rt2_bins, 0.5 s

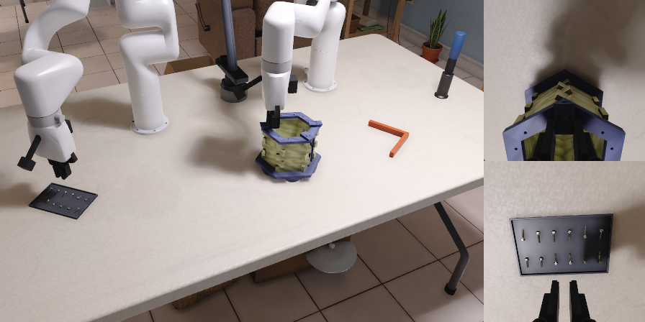R 303 -618 851, 0 0 -100, -72 -69 0, 11. L 414 -64 924, -1 0 -100, -94 33 1, 19. Camera 1307 -566 1572, -72 33 -62, 42 91 0

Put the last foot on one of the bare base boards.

0 128 128 128 128 128 128 224 128 128 126 128 128 128 227
